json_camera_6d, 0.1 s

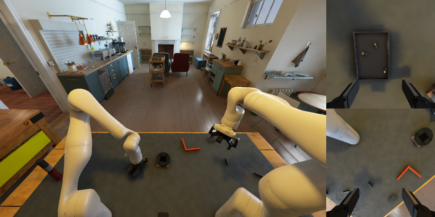R 329 199 630, 0 82 58, -71 -41 58, 85. L -170 436 773, 0 82 57, 74 -39 55, 85. Camera 843, 0 -82 -58
{"right": {"position": [0.329, 0.199, 0.630], "rotation": [-0.708, 0.405, -0.579, -0.707, -0.409, 0.577], "gripper": 0.085}, "left": {"position": [-0.170, 0.436, 0.773], "rotation": [-0.676, -0.424, 0.603, 0.737, -0.387, 0.554], "gripper": 0.085}}

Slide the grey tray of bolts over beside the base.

{"right": {"position": [0.329, 0.199, 0.630], "rotation": [-0.708, 0.406, -0.578, -0.706, -0.408, 0.578], "gripper": 0.085}, "left": {"position": [-0.196, 0.429, 0.783], "rotation": [-0.681, -0.422, 0.598, 0.732, -0.390, 0.559], "gripper": 0.085}}
